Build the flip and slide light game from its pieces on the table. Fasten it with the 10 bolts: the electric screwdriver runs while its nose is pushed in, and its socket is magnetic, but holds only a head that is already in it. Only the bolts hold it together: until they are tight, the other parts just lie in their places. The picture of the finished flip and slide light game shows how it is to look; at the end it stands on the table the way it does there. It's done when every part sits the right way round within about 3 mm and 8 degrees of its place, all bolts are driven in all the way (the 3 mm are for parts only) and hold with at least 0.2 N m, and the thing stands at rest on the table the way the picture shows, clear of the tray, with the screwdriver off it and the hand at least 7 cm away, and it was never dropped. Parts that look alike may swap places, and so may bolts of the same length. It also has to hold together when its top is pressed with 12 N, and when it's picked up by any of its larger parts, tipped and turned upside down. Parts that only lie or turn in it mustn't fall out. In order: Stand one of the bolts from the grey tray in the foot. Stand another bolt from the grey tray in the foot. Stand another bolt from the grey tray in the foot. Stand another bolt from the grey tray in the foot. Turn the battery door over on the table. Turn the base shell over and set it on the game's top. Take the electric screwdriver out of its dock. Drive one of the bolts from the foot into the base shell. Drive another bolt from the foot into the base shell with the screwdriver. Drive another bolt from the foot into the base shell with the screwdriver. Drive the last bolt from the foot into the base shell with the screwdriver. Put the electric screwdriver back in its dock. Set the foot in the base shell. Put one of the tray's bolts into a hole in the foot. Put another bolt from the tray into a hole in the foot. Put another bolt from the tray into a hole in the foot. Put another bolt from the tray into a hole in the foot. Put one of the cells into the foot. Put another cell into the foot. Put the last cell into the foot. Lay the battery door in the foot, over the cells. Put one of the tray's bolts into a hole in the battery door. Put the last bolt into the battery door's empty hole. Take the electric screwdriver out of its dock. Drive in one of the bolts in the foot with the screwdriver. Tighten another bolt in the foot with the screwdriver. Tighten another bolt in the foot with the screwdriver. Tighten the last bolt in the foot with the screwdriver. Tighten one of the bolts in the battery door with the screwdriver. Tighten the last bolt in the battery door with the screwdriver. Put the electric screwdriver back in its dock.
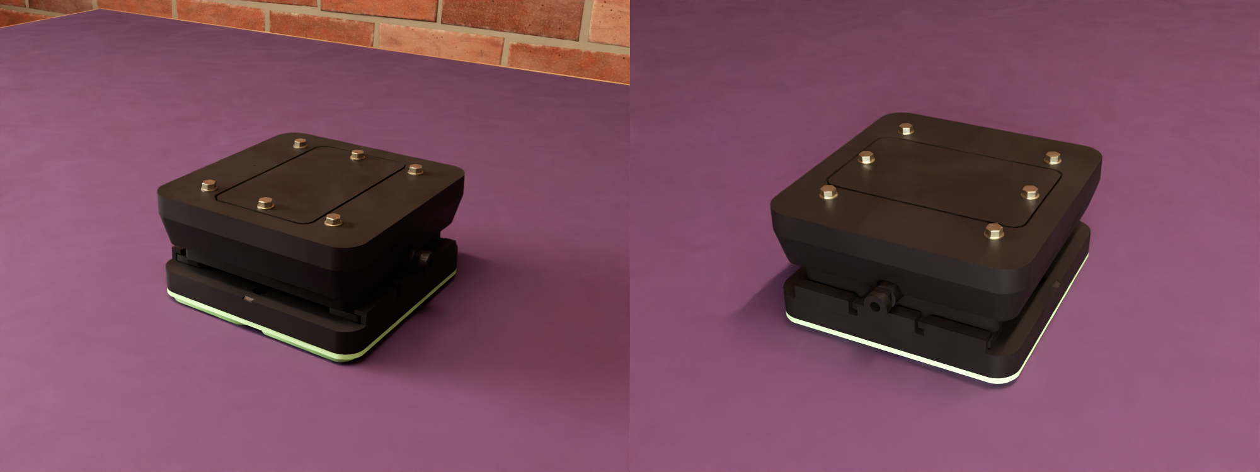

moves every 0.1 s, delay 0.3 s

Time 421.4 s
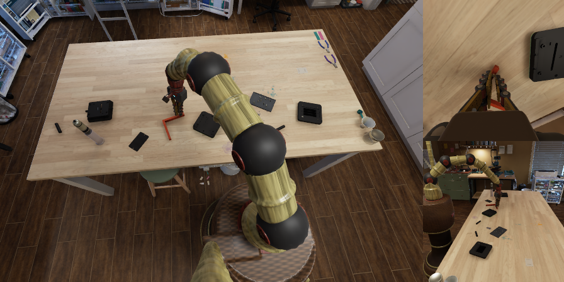C565 R452725399494599488582499443008e497588336

hold
R501500499
R500500500
R501498499
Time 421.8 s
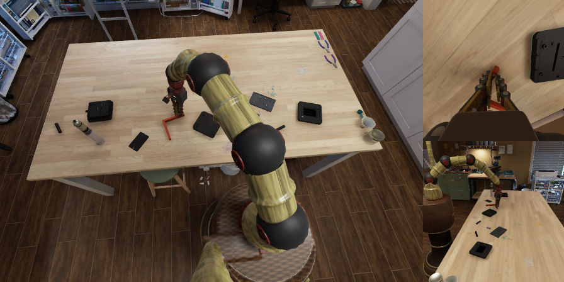C565 R452726399494599488582499443008e497589337

R501498499
hold
hold
hold
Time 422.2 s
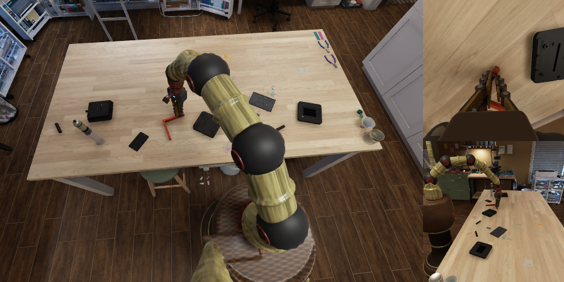C565 R451727399493599488582499443008e497589337

hold
hold
hold
R500498499500500501505
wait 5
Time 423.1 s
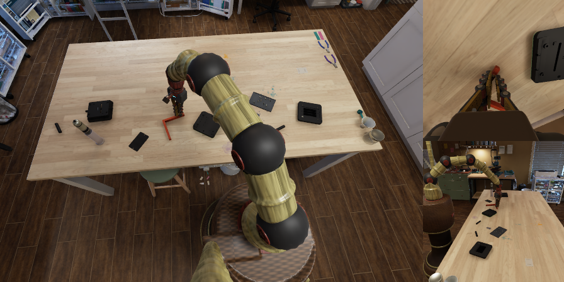C565 R451727399493599488582499443008e497589337

hold
hold
hold
hold
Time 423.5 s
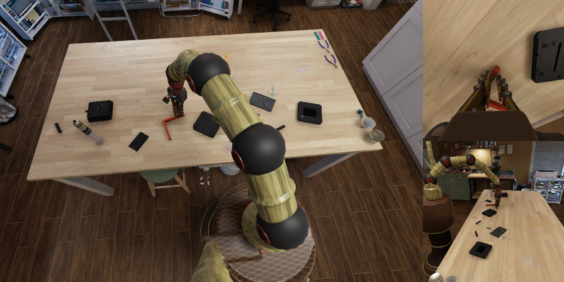C565 R451727399493599488582499443013e497589337

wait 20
R501497499
R502494499499500501500
R503491500497502502500
R503491501493505505500
R503494501488508509500
R504497502485510512500
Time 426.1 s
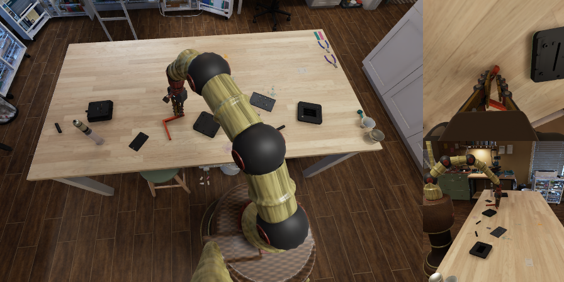C565 R452725399491599487582499443013e498589337

R505498503484511514500
R505498502484512516500
R506499500485512517500
R506499501485512517500
